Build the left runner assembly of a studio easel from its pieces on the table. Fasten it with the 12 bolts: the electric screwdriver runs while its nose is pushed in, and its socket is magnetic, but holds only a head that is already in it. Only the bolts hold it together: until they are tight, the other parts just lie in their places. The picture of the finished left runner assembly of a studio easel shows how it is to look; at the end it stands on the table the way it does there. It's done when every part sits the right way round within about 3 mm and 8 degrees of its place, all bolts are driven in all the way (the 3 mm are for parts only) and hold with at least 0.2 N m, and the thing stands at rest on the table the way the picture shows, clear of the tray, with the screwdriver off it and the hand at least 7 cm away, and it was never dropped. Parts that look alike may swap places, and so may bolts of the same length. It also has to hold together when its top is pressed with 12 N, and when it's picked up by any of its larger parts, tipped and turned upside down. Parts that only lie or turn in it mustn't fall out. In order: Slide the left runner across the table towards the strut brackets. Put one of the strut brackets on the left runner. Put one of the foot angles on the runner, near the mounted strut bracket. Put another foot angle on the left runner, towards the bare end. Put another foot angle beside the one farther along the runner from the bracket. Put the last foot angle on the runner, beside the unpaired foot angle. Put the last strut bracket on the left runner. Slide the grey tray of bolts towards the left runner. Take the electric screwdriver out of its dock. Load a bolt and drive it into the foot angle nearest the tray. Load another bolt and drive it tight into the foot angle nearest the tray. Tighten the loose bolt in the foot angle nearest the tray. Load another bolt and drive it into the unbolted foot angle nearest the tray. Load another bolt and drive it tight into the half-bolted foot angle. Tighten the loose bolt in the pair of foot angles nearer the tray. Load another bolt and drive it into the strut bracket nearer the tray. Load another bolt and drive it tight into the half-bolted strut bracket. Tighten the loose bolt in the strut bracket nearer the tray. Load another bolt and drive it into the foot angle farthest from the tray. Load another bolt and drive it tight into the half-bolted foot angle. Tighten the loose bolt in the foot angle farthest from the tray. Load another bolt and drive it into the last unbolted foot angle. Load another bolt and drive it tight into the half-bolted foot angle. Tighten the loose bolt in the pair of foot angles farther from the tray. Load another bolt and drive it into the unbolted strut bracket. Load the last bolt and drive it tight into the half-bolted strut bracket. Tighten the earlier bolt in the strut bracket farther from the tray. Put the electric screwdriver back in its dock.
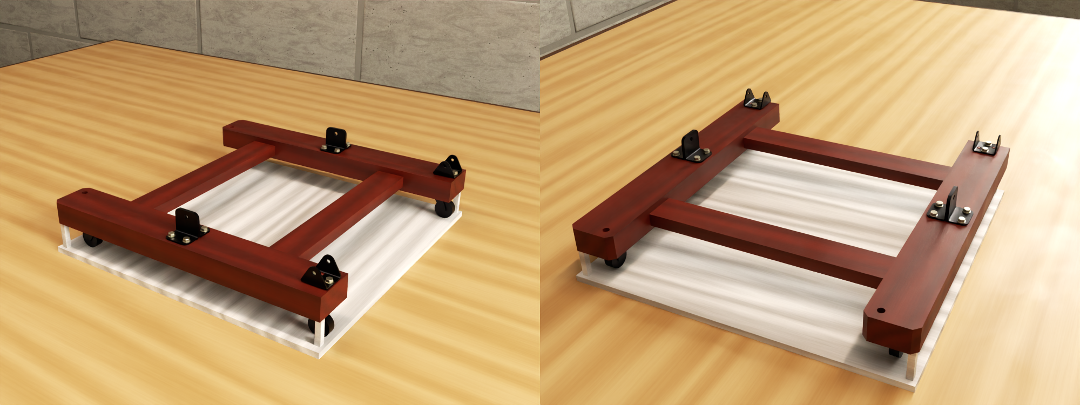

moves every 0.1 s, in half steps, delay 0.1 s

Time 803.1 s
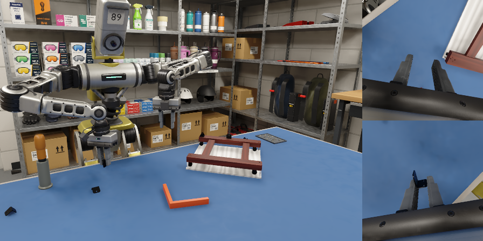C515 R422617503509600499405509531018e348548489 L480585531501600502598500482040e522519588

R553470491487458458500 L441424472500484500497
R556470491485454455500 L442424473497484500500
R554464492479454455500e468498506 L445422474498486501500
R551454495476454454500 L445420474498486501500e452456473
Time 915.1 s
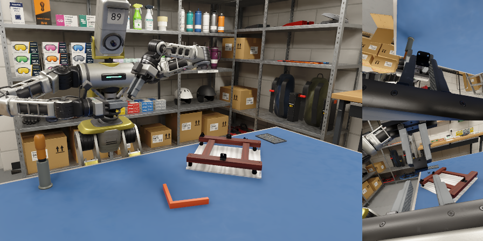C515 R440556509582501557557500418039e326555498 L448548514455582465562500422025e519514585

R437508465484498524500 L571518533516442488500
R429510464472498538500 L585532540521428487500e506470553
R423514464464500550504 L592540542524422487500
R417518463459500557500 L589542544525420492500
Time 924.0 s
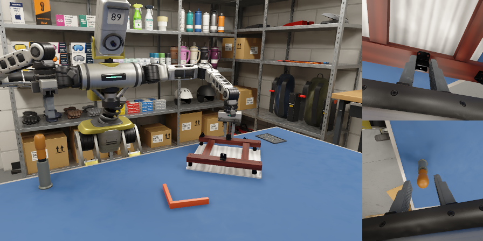C515 R381563481501600500558499418042e316531502 L557611573501600502404500526025e529535636

hold
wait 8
L501500502501500502512
hold
hold
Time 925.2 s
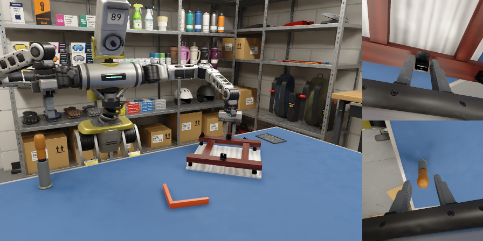C515 R381563481501600500558499418042e316531502 L557611574500600502404500526037e529535636

hold
L499498498
L499492498
L500482500500504500500
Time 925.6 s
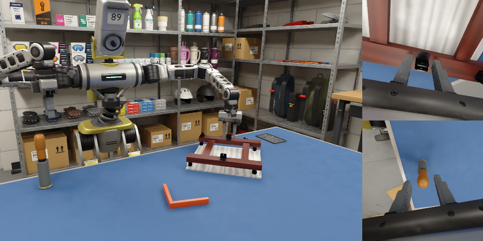C515 R382563481501600500558499418042e316531502 L557611573500600502404500526037e529535635

L501476502500514500500
L501478502500530500503
L500484503500546500500
L501490504500562500497
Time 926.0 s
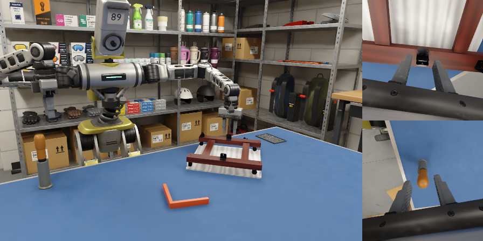C515 R381563481501600500558499418042e316531502 L557606574501600502409500542040e529535637

L501496504498574501500
L500500506498578501497
L501500504500580500500
L502500506500580500500
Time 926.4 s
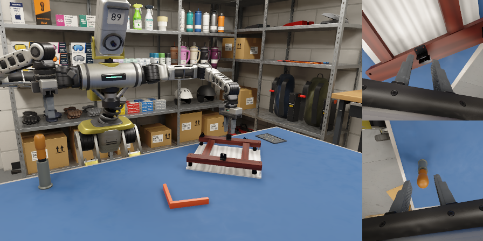C515 R382563481501600500558499418042e316531502 L557605575501600501446500584034e528535639

L502502506500580500500e498496504
L502502506500576500497
L500500503500570500507
L500500503501554502500
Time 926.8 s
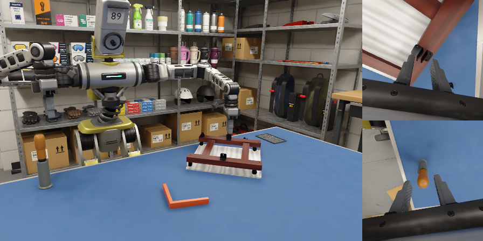C515 R381563481501600500558499418042e316530503 L558605576501600500502500600031e528535640

L500500503500536500500
L500500503500520500500
L501500502500508500500
hold
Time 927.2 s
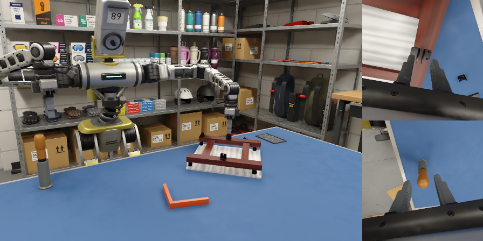C515 R381563481501600500558499418042e316530503 L558605576501600500526500597031e528536641

hold
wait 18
L499502498
L499508498
L497516500
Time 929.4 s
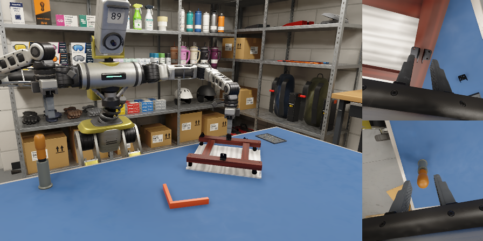C515 R381563481501600500558499418042e316530502 L558606576501600500526500597031e528536640

L498522501
L500526500
L500526500
L500520500
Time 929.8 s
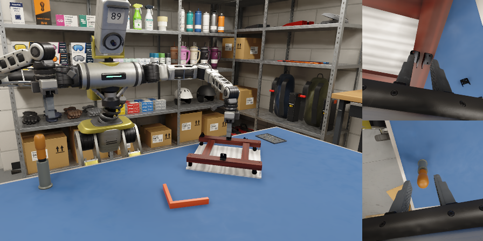C515 R381563481501600500558499418042e316530503 L557611576501600500526500597031e528536639

L500510500
L500504500
L500502500
hold
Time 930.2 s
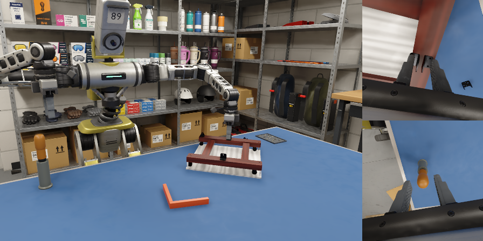C515 R381563481501600500558499418042e316530503 L557613576501600500526500597031e528537639

L500500500501500502497
hold
L500500500500500500497
hold
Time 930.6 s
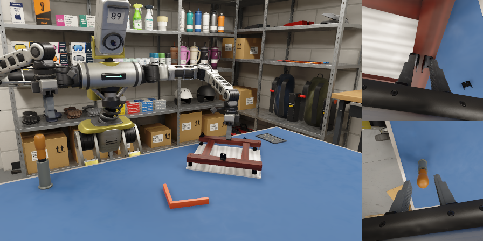C515 R381563481501600500558499418042e316530503 L557613576500600500526499596024e528537638

L500500500500500500497
hold
L500500500500500500497
hold
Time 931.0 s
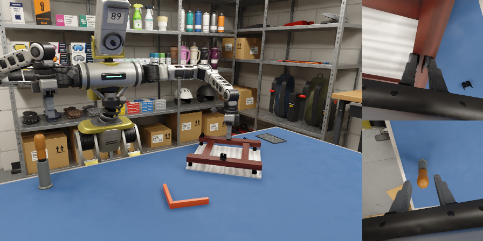C515 R381563481501600500558499418042e316530503 L557613576500600500526500596018e528537638

L500500500500500500497
hold
L500500500500500500497
hold
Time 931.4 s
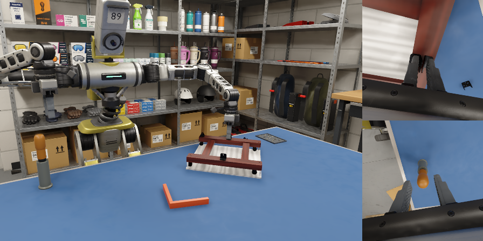C515 R381563481501600500558499418042e316530503 L557613576500600500526500596012e528537638

L500500500500500500497
hold
L500500500500500500497
hold
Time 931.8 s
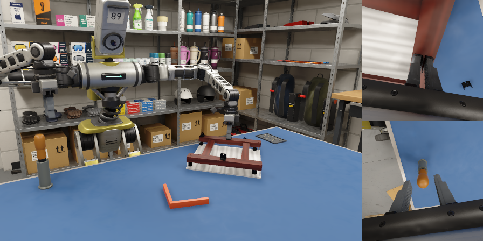C515 R381563481501600500558499418042e316530503 L557613576500600500526500596004e528537638

L500500500500500500497
hold
hold
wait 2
L500500500500500500507
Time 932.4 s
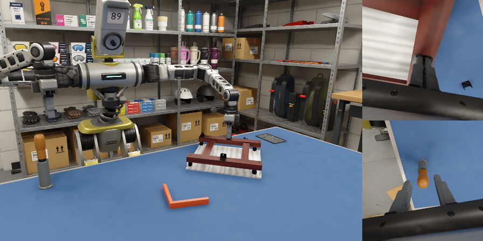C515 R381563481501600500558499418042e316530503 L557613576500600500526500596002e528537638

hold
hold
L500500500500500500507
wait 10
L500500500500500500514
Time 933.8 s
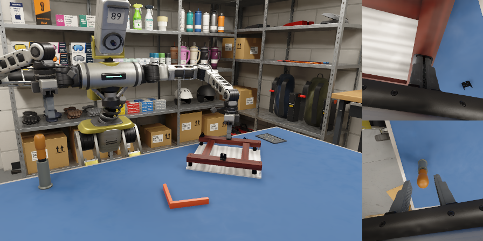C515 R381563481501600500558499418042e316530503 L557613576500600500526500596003e528537638

L500500500500500500513
L500500500500500500504
L500496500
L500490500500500500510
